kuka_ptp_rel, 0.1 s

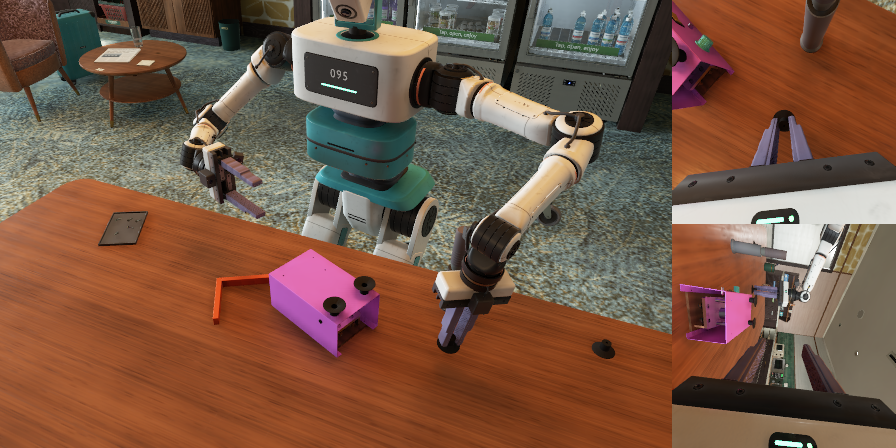R joints 24 42 -36 110 -58 37 -160, 457 -5 241, 24 97 1, 0 -1 100, 68. L joints 95 74 -108 86 -79 75 -125, 444 456 82, 0 -15 -99, -71 70 -11, 19. Torso joints 338. Base. Camera 1130 641 837, -68 -45 -59, -55 83 0

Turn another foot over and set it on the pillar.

R: PTP_REL {A1 3.27, A2 -3.67, A3 -1.77, A4 -4.24, A5 0.05, A6 3.39, A7 -0.53}
L: PTP_REL {A1 -0.15, A2 -0.10, A3 1.60, A4 -0.97, A5 5.13, A6 1.22, A7 1.45}
L: GRIP(13.1)
